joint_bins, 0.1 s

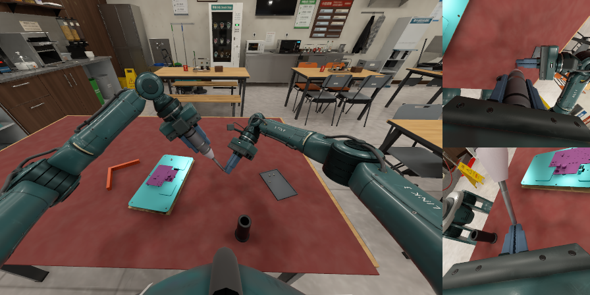R joints 79 12 -90 44 -46 94 -82, 497 -14 123, -55 54 -63, 82 48 -31, 2. L joints 69 31 -48 94 91 -94 75, 490 74 242, 0 -54 -84, 31 -80 51, 36. Torso joints 342. Base. Camera 116 2 523, 79 2 -61, 2 -100 0

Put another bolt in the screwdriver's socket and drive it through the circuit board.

128 128 128 128 128 128 128 1 128 128 128 128 128 128 92 1 128 128 128 128
